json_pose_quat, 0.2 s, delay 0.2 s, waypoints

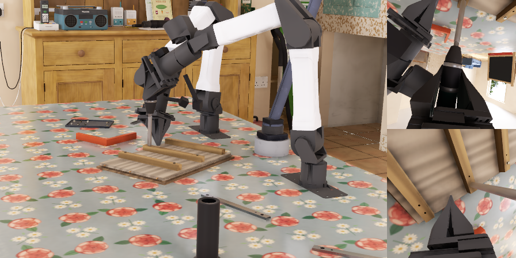R 307 -116 30, 33 28 -90, 87 28 40, 0. L 346 -84 170, 49 -68 -54, 81 58 1, 34. Camera 938 1542 473, -40 -89 -22, -92 40 2
{"right": {"position": [0.307, -0.116, 0.030], "rotation": [0.056, 0.563, 0.797, 0.213], "gripper": 0.000}, "left": {"position": [0.346, -0.084, 0.170], "rotation": [0.427, 0.401, 0.781, -0.216], "gripper": 0.034}}

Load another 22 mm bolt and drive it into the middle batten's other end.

{"right": {"rotation": [0.053, 0.560, 0.800, 0.210]}, "left": {"position": [0.346, -0.084, 0.171], "rotation": [0.426, 0.403, 0.781, -0.215], "gripper": 0.025}}
